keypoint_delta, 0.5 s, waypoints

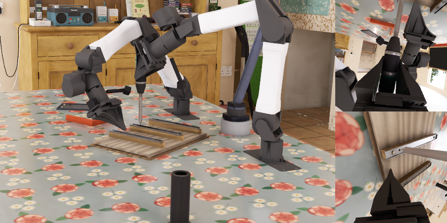R -130 440 1695, 49 81 -34, 69 -59 -42, 0. L -77 278 1713, -70 53 48, -57 -1 -82, 34. Camera 473, 0 22 98, 100 -2 0

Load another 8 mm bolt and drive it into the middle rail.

R500500500497502502503497498 L500503498507499510495499493
